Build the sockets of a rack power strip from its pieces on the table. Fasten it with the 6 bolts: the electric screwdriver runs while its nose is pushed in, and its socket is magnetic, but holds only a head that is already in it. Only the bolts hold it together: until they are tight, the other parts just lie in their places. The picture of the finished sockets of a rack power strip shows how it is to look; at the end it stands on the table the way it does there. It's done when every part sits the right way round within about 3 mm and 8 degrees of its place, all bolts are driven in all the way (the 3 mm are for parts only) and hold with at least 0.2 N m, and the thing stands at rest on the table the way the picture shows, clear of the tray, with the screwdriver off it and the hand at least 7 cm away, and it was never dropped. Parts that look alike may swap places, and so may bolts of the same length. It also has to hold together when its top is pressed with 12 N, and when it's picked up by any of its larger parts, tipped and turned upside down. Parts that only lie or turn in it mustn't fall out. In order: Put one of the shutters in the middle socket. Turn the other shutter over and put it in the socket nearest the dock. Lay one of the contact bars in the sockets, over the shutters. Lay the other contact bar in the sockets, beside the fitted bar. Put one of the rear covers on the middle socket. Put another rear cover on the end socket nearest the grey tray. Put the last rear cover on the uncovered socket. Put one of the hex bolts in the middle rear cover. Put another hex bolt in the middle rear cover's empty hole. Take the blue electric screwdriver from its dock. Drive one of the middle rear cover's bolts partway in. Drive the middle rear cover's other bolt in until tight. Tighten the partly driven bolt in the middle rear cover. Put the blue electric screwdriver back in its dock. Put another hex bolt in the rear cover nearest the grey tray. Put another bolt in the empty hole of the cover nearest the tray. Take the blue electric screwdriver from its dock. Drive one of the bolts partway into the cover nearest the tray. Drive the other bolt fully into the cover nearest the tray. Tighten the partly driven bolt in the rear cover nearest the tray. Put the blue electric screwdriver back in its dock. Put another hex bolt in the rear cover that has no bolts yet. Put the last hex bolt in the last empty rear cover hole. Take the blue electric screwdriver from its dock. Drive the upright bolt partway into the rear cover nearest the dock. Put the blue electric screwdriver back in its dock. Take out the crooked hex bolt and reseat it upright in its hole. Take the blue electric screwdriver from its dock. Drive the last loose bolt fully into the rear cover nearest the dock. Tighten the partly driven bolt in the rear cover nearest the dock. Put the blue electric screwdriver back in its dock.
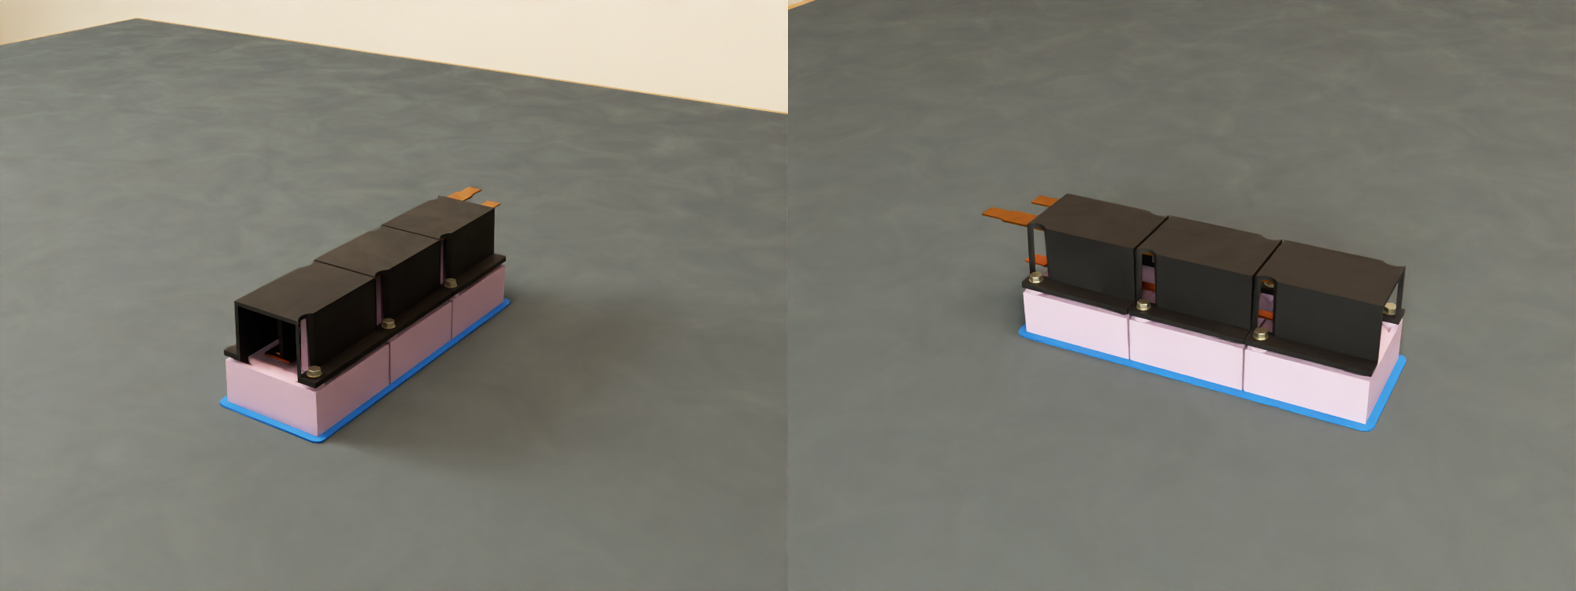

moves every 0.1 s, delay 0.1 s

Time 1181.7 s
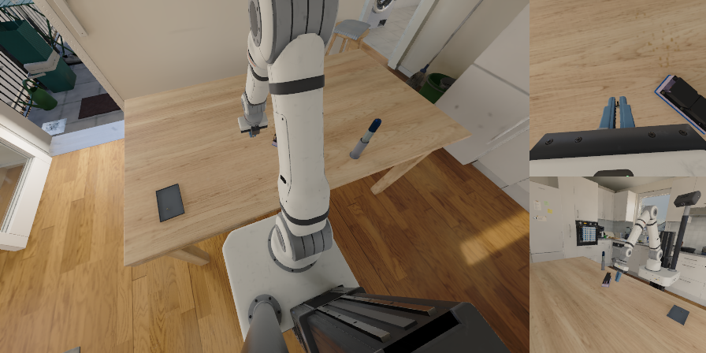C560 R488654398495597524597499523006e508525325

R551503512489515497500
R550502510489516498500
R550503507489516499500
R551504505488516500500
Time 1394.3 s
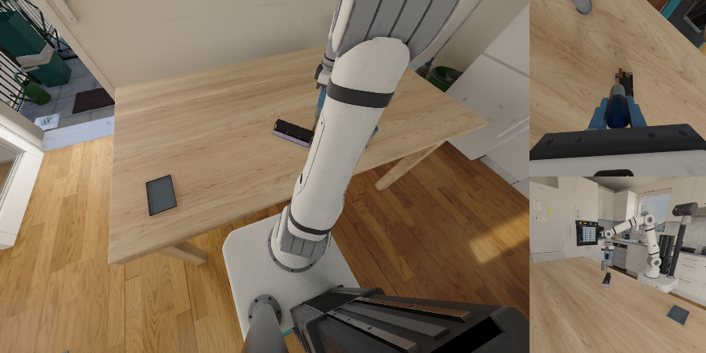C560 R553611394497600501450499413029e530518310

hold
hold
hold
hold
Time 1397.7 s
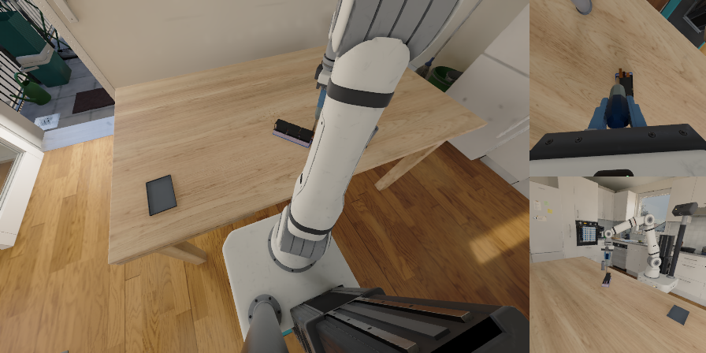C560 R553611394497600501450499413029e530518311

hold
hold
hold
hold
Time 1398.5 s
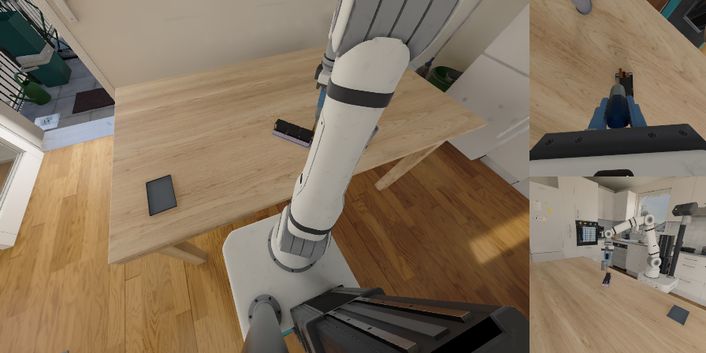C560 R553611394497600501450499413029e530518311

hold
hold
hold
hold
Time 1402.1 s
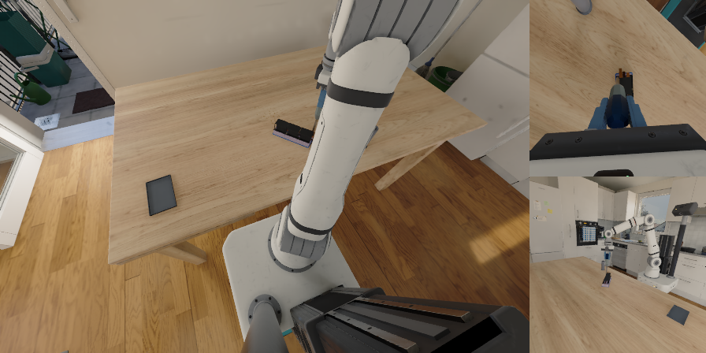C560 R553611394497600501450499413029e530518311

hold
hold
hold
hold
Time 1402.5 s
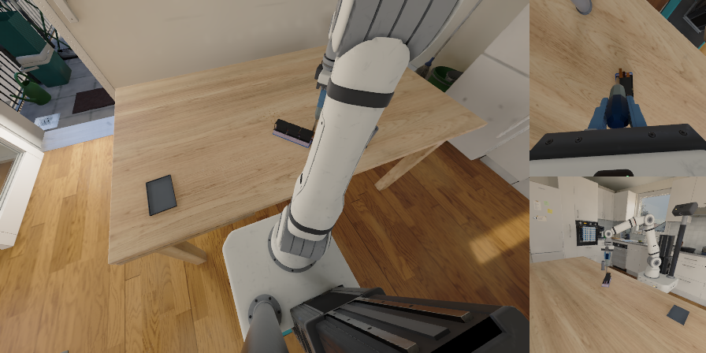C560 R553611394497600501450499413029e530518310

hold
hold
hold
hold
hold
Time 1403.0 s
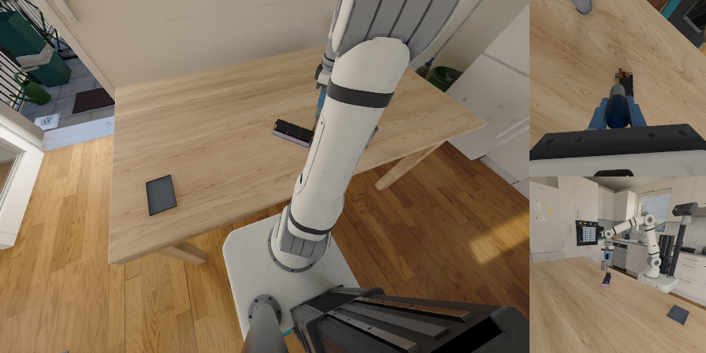C560 R553611394497600501450499413029e530518311

hold
hold
hold
hold
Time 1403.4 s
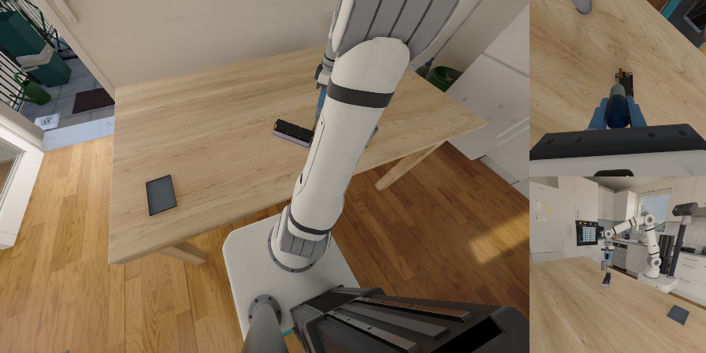C560 R553611394497600501450499413029e530518310

hold
hold
hold
hold
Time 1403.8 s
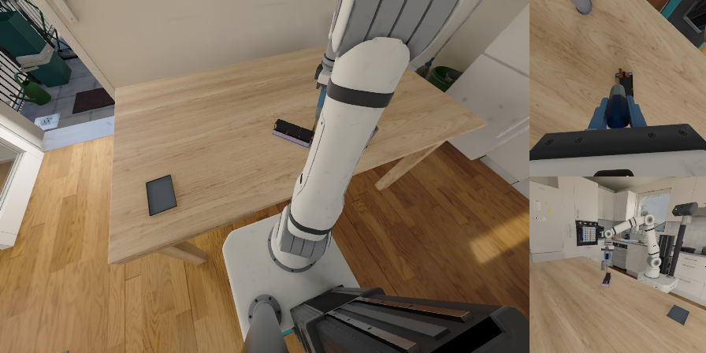C560 R553611394497600501450499413029e530518310

hold
hold
hold
hold
hold
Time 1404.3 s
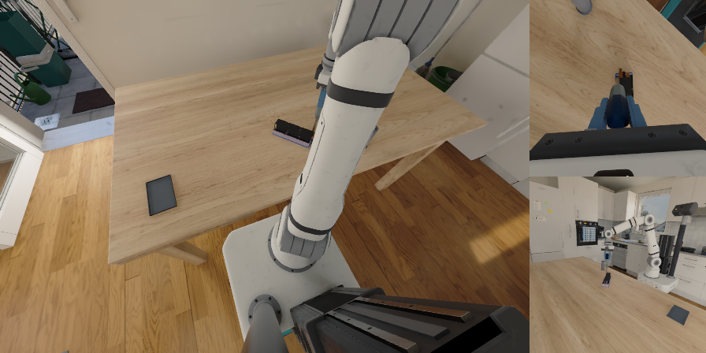C560 R553611394497600501450499413029e530518310

hold
hold
hold
hold
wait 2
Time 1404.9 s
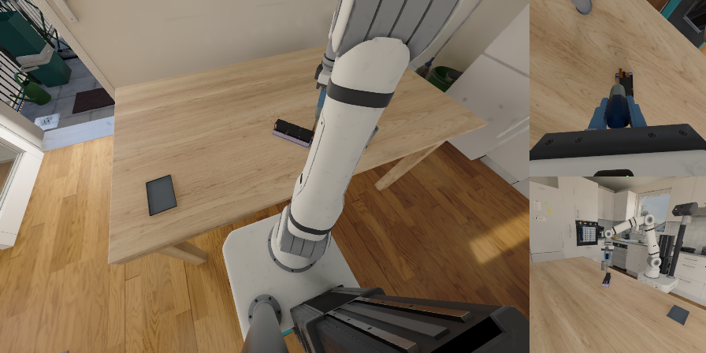C560 R553611394497600501450499413029e530518311

hold
hold
hold
hold
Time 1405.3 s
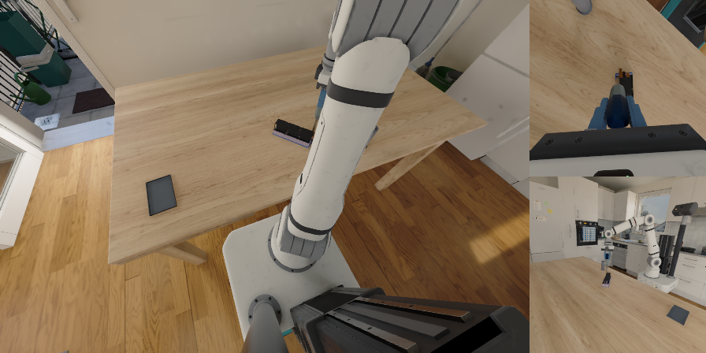C560 R553611394497600501450499413029e530518311

hold
hold
hold
hold
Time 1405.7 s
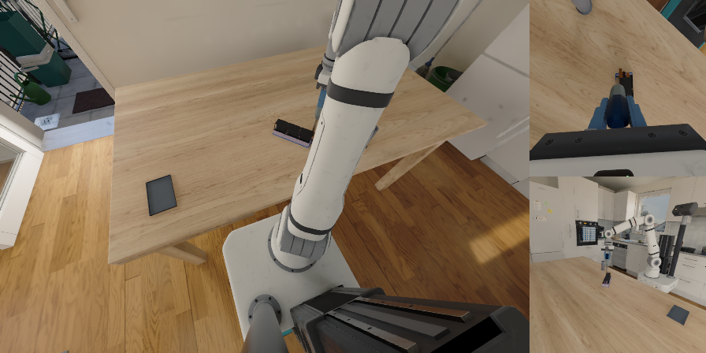C560 R553611394497600501450499413029e530518310

hold
hold
hold
hold
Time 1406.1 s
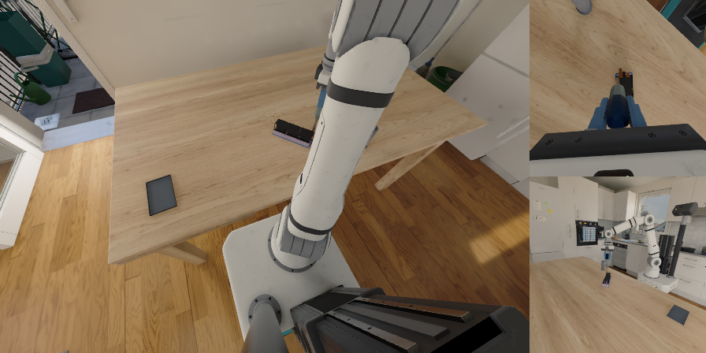C560 R553611394497600501450499413029e530518311

hold
hold
hold
hold
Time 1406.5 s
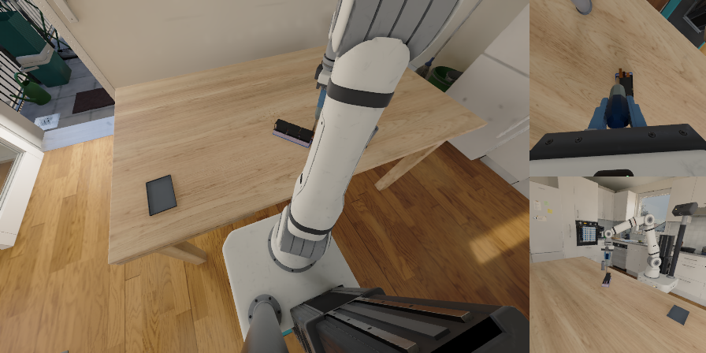C560 R553611394497600501450499413029e530518310

hold
hold
hold
hold
hold
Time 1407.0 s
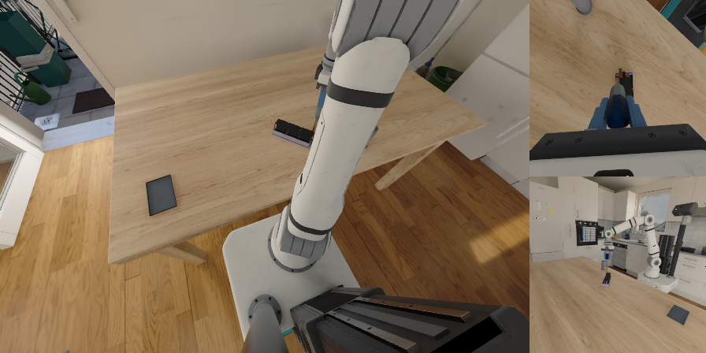C560 R553611394497600501450499413029e530518310

hold
hold
hold
R500500500
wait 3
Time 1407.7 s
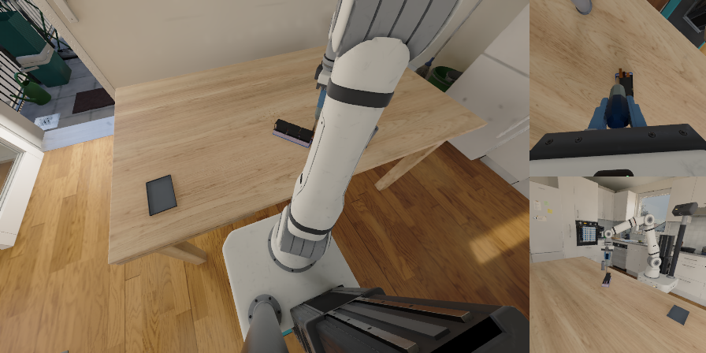C560 R553611394497600501450499413029e531518311

hold
hold
hold
hold
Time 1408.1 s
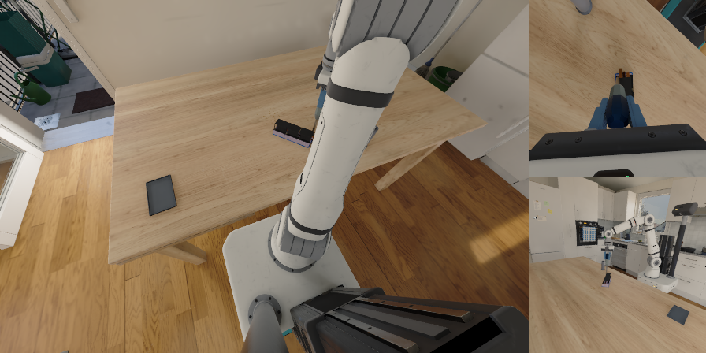C560 R553611394497600501450499413029e531518311

hold
hold
hold
hold
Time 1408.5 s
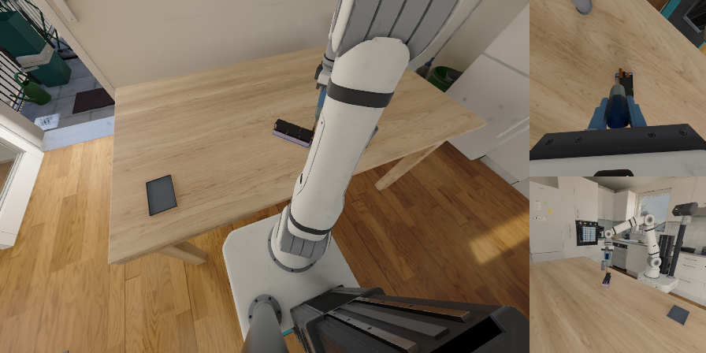C560 R553611394497600501450499413029e531518311

hold
hold
R501499500
R502499500500500501500
hold
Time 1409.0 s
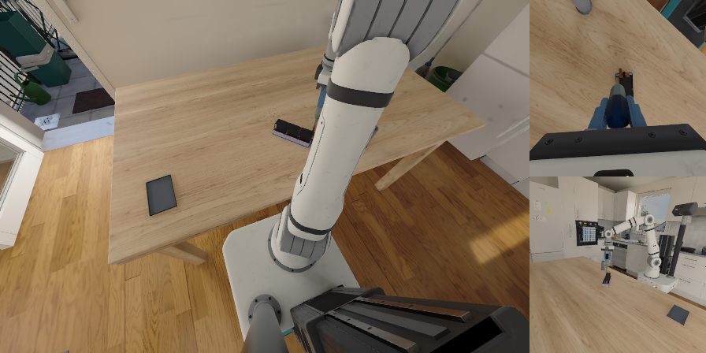C560 R553611394497600501450499413029e531518311

hold
hold
hold
hold
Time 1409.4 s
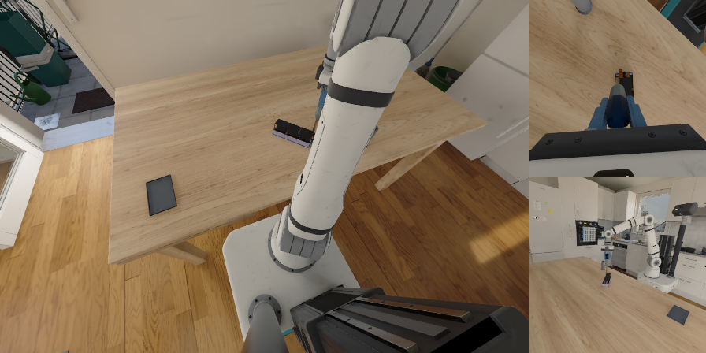C560 R554611394496600501450499413029e531518311

hold
hold
hold
hold
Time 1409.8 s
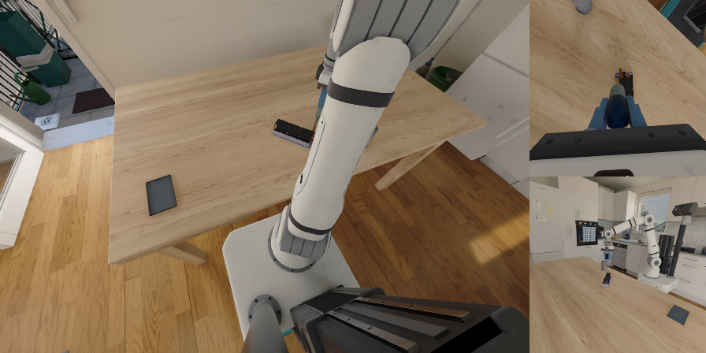C560 R554611394496600501450499413029e531518311

hold
hold
hold
hold
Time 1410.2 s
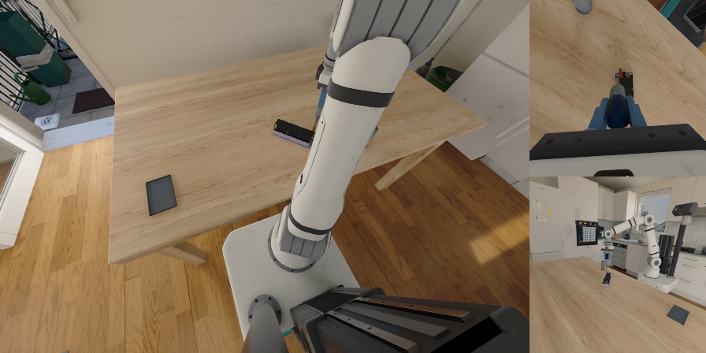C560 R554611394496600501450499413029e531518311

hold
hold
hold
hold
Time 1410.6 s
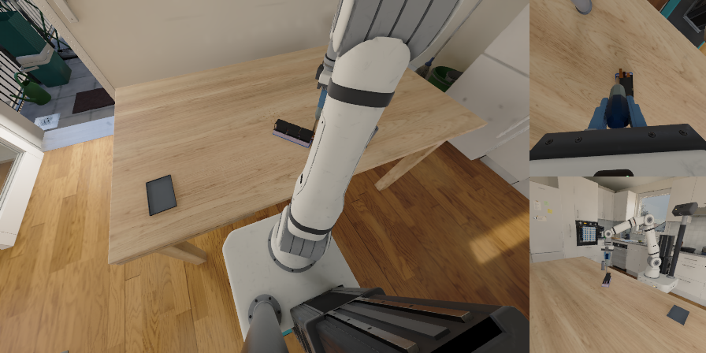C560 R554611394496600501450499413029e531518311

hold
hold
hold
hold
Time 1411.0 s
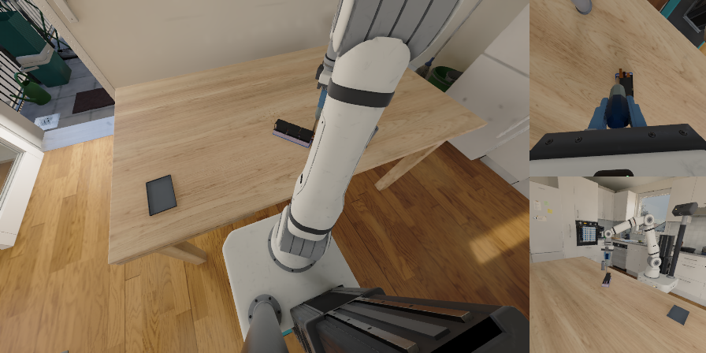C560 R554611394496600501450499413029e531518311

hold
hold
hold
hold
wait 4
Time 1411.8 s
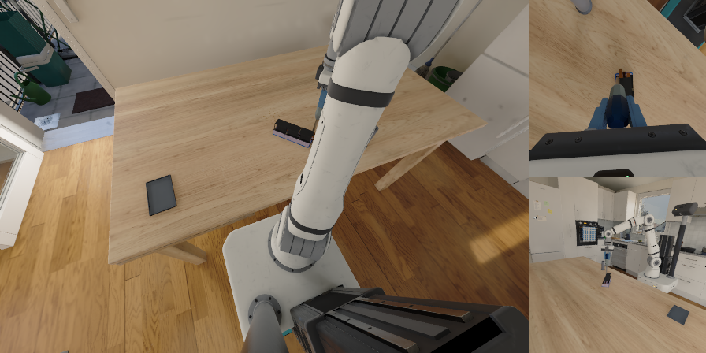C560 R554611394496600501450499413029e531518311

hold
hold
hold
hold
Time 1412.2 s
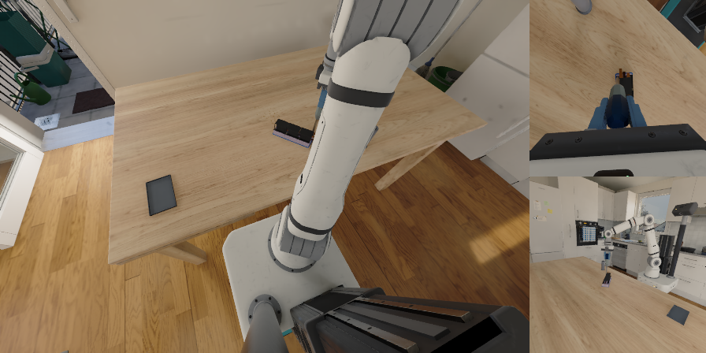C560 R554611394496600501450499413029e531518311

hold
hold
hold
hold
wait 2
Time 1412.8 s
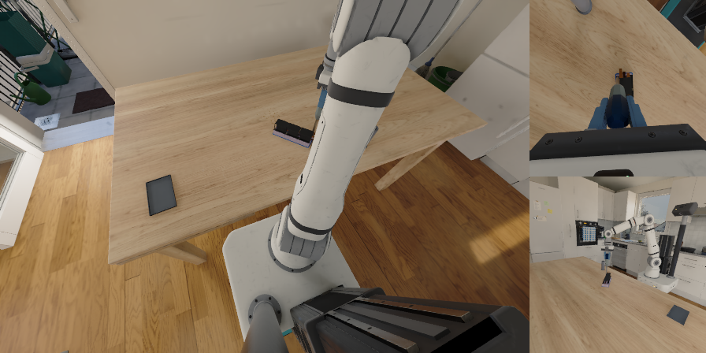C560 R554611394496600501450499413029e531518311

hold
hold
R500500500
R500503500
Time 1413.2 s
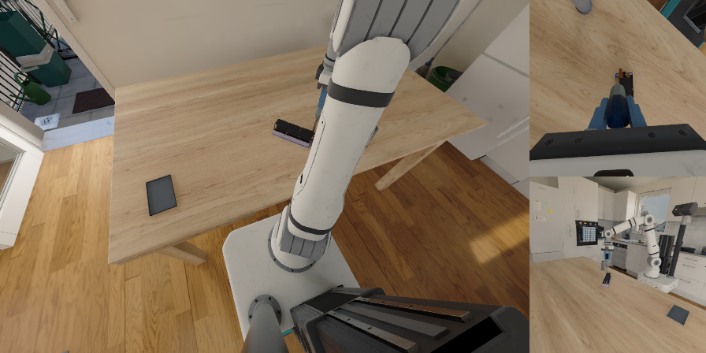C560 R554611394496600501450499413029e531518311

R500505500e500505500
R500506500
hold
hold
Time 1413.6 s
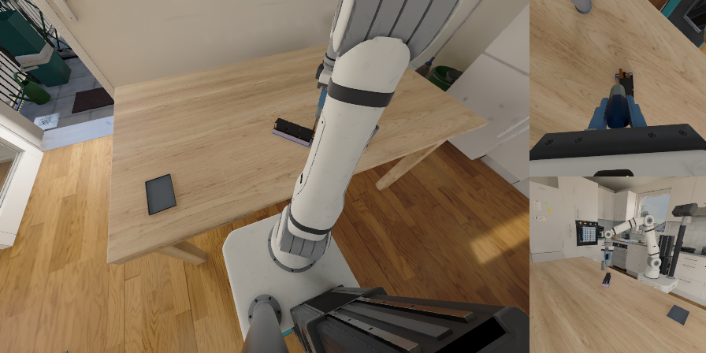C560 R554611394496600501450499413029e531518311

hold
hold
hold
hold
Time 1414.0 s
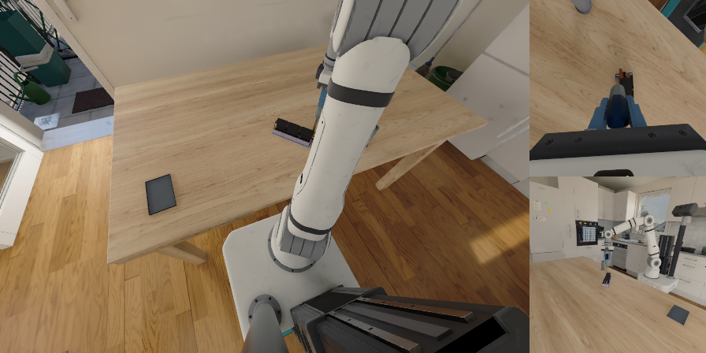C560 R554611394496600501450499413029e531518311

hold
hold
hold
hold
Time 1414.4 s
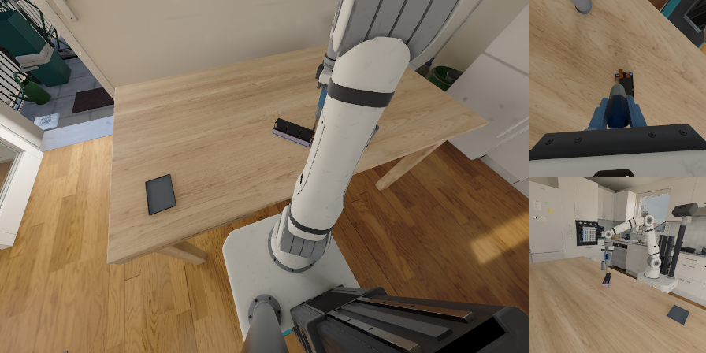C560 R554611394496600501450499413029e531518311

hold
hold
hold
hold
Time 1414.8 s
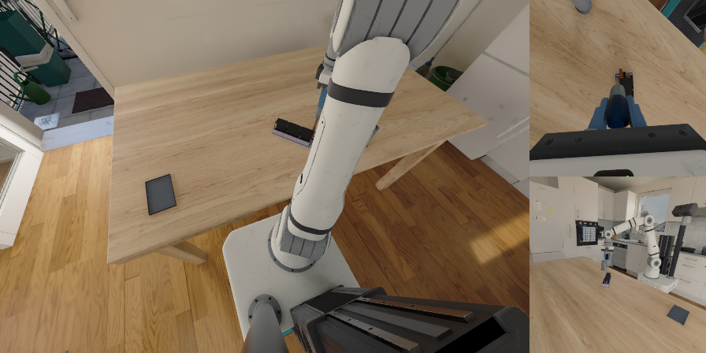C560 R554611394496600501450499413029e531518311

hold
hold
hold
hold
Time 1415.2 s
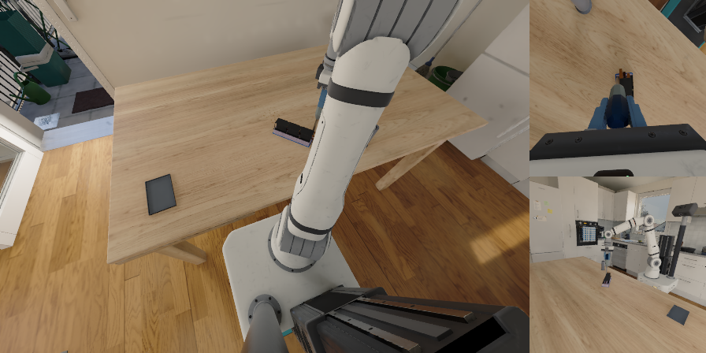C560 R554611394496600501450499413029e531518311

hold
hold
hold
hold
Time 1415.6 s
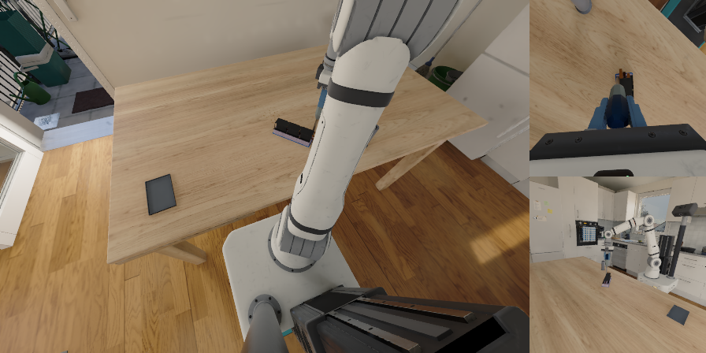C560 R554611394496600501450499413029e531518311

hold
hold
hold
hold
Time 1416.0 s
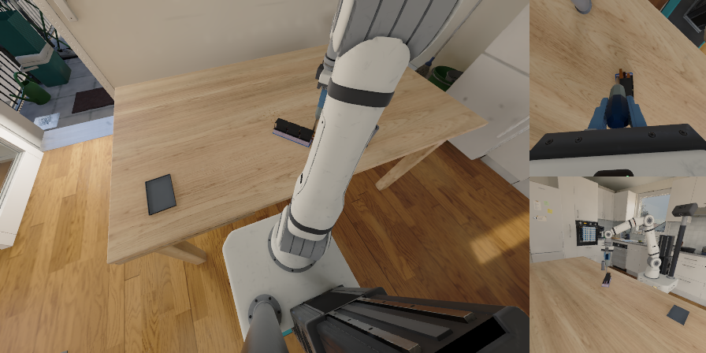C560 R554611394496600501450499413029e531518311

hold
hold
hold
hold
